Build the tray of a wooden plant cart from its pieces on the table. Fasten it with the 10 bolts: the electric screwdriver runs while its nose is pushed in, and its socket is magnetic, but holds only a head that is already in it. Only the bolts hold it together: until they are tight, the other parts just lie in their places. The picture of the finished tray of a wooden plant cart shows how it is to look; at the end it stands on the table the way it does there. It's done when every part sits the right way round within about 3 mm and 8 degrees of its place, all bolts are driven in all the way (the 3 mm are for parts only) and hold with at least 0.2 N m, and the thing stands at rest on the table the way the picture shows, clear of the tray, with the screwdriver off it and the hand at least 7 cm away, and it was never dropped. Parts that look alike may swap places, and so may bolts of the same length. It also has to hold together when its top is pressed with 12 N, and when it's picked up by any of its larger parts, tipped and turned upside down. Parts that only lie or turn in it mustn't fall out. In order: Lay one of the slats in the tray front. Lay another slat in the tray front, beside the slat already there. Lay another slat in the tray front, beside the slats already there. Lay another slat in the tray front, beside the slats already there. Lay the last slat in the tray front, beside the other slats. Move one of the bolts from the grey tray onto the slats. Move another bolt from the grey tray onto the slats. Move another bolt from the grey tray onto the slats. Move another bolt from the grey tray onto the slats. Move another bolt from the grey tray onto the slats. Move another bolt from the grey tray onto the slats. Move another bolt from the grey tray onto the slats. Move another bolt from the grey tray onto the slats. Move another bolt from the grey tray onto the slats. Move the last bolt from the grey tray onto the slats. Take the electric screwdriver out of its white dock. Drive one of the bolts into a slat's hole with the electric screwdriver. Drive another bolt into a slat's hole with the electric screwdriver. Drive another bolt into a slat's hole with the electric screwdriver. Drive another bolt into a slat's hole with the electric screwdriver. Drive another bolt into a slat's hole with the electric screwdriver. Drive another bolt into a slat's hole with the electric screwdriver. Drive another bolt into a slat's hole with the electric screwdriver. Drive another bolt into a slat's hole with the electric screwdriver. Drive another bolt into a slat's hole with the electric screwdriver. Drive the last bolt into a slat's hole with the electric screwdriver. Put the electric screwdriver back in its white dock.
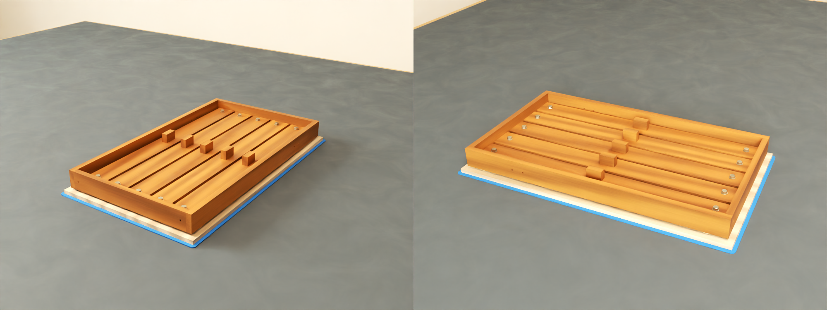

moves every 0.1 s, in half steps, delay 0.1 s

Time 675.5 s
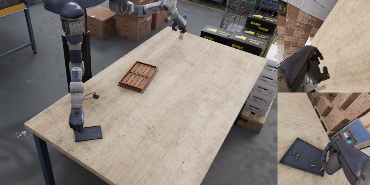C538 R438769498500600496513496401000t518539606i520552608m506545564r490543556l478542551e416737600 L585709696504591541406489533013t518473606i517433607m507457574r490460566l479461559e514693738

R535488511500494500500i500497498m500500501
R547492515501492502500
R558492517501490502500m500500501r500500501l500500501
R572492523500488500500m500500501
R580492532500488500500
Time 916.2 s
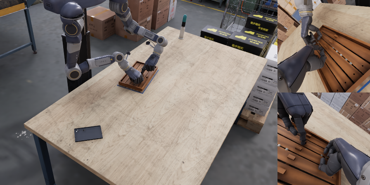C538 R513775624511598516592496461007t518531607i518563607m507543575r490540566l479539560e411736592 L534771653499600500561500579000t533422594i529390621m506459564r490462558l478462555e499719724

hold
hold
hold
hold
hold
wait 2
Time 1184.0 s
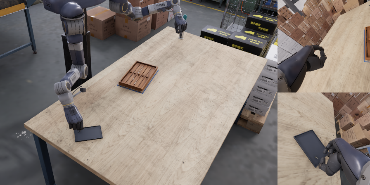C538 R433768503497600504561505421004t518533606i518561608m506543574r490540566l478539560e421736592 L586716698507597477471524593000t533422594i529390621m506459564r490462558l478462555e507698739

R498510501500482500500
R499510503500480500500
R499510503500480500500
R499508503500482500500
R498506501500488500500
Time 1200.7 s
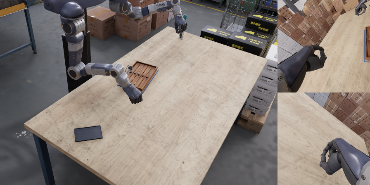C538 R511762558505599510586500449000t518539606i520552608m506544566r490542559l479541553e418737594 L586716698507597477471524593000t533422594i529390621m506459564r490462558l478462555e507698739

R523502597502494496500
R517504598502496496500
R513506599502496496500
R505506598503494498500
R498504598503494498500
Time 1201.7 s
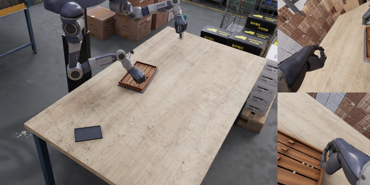C538 R516765613510598514591497458000t518539606i520552608m506544566r490542559l479541553e414736592 L586716698507597477471524593000t533422594i529390621m506459564r490462558l478462555e507698739

R474508571503496498500
R475508558502496499500
R478508544
R485508533502498499500
R490514521
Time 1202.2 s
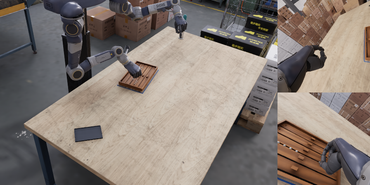C538 R510768631511598516592497460000t518539606i520552608m506544566r490542559l479541553e415736591 L586716698507597477471524593000t533422594i529390621m506459564r490462558l478462555e507698739

R492522510
R495524503
R497522499
R497518499
R497510499t500503498i500498500
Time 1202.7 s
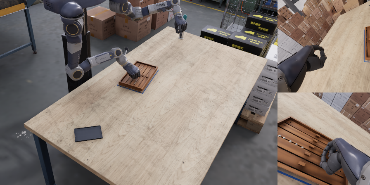C538 R509773634511598517592497461000t518539607i520550606m506544566r490542559l479541553e414736591 L586716698507597477471524593000t533422594i529390621m506459564r490462558l478462555e507698739

hold
Ri500499500
hold
R499502498t501504499i500498499
Ri500498499
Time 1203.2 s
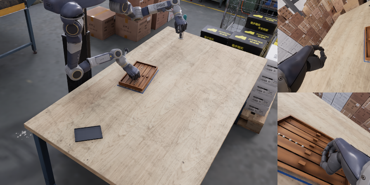C538 R509775634511598517592497461000t517540606i520550607m506545566r490541559l479541554e414736591 L586716698507597477471524593000t533422594i529390621m506459564r491462558l478462555e507698739

hold
hold
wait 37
Rt500501499i500500499m500499501r500500501l500499500
Rt500494502i499508501m500500502r500500502l500499502
Rt500488501i498515501m500498505r500499506l500499505
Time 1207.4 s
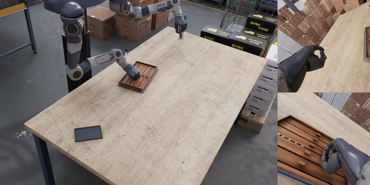C538 R509775634511598517592497461000t517541606i520550607m506544566r490541559l479541554e414736591 L586716698507597477471524593000t533422594i529390621m506459564r490462558l478462555e507698739

Rt500486501i498516501m500498505l500499505
Rm500500506r500499505l500499504
hold
hold
hold
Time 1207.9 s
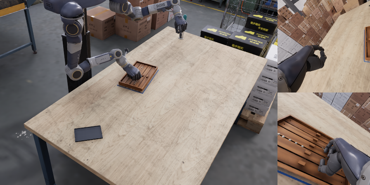C538 R509775634511598517592497461013t517527607i517567608m506543573r490540566l478539559e414736591 L586716698507597477471524593000t533422594i529390621m506459564r491462558l478462555e507698739

hold
hold
hold
hold
hold
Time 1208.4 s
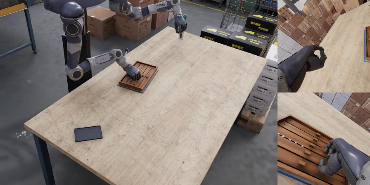C538 R509775634511598517592497461014t518526607i517567608m506544574r490540567l478539560e414736591 L586716698507597477471524593000t533422594i529390621m506459564r491462558l478462555e507698739

hold
hold
hold
hold
hold
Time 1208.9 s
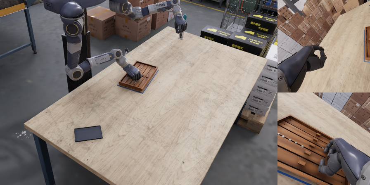C538 R509775634511598517592497461014t518526607i517567608m506544574r490540567l478539560e414736591 L586716698507597477471524593000t533422594i529390621m506459564r491462558l478462555e507698739

hold
hold
hold
hold
hold
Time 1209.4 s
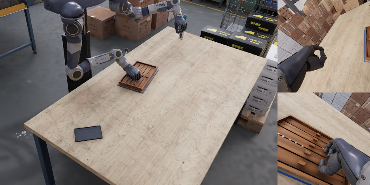C538 R509775634511598517592497461014t518526607i517567608m506544574r490540566l479539560e414736591 L586716698507597477471524593000t533422594i529390621m506459564r491462558l478462555e507698739

hold
hold
hold
hold
hold
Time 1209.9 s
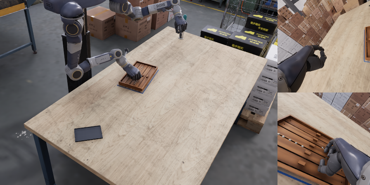C538 R509775634511598517592497461014t518526607i517567608m506544574r490540566l479539560e414736591 L586716698507597477471524593000t533422594i529390621m506459564r491462558l478462555e507698739

hold
hold
hold
hold
hold
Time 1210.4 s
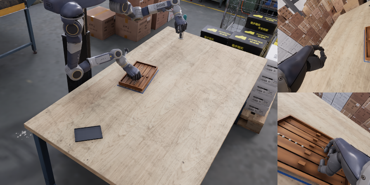C538 R509775634511598517592497461014t518526607i517567608m506544574r490540567l479539560e414736591 L586716698507597477471524593000t533422594i529390621m506459564r491462558l478462555e507698739

hold
hold
hold
hold
hold
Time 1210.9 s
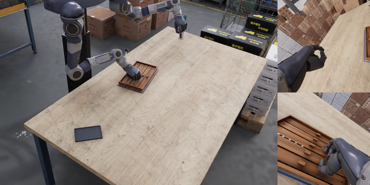C538 R509775634511598517592497461014t518526607i517567608m506544574r490540566l479539560e414736591 L586716698507597477471524593000t533422594i529390621m506459564r491462558l478462555e507698739

hold
hold
hold
hold
hold
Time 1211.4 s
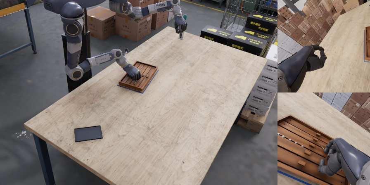C538 R509775634511598517592497461014t518526607i517567608m506544574r490540566l479539560e414736591 L586716698507597477471524593000t533422594i529390621m506459564r491462558l478462555e507698739

hold
hold
hold
hold
hold
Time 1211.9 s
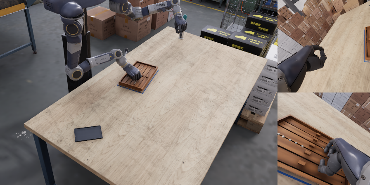C538 R509775634511598517592497461014t518526607i517567608m506544574r490540566l479539560e414736591 L586716698507597477471524593000t533422594i529390621m506459564r491462558l478462555e507698739

hold
hold
hold
hold
hold
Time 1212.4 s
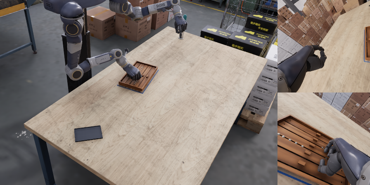C538 R509775634511598517592497461014t518526607i517567608m506544574r490540566l479539560e414736591 L586716698507597477471524593000t533422594i529390621m506459564r491462558l478462555e507698739

Rt499500500
hold
Rt499500499
hold
hold
hold
Rt501500501
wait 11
Rt500499500
hold
hold
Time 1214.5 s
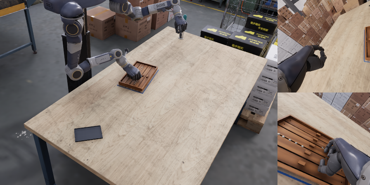C538 R509775634511598517592497461014t517526606i517567608m506544574r490540566l479539560e414736591 L586716698507597477471524593000t533422594i529390621m506459564r491462558l478462555e507698739

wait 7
Rt499500500
hold
hold
hold
hold
Rt501500500
hold
hold
hold
